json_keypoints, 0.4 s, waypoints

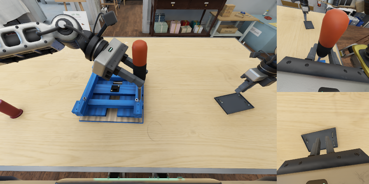R 433 -483 62, 2 3 -100, 22 -97 -3, 18. L 343 -8 234, -23 -85 -48, -97 26 1, 36. Base. Head 0 52. Camera 115 0 453, 61 0 -79, 0 -100 0
{"right": {"points": [431.0, -486.8, 181.5, 429.3, -464.3, 62.2, 437.7, -501.0, 61.1]}, "left": {"points": [370.5, 93.0, 291.8, 316.0, -1.3, 234.1, 370.0, -15.6, 233.7]}, "base": [0.0, 0.0, 0.000], "head": [0.001, 0.909]}

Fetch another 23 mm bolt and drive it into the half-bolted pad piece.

{"right": {"points": [425.7, -502.1, 156.4, 424.7, -495.3, 35.1, 429.0, -532.6, 38.8]}, "left": {"points": [370.4, 93.2, 292.7, 320.6, -2.4, 235.1, 365.3, -14.3, 234.7]}}
